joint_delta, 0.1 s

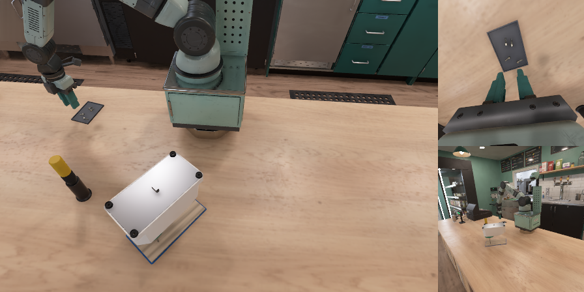R joints 85 51 -1 102 1 27 -66, 34 -517 86, 0 0 -100, 35 94 0, 28. Camera 726 97 756, -62 -5 -78, -8 100 1

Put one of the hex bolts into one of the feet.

R498497494506510497517500
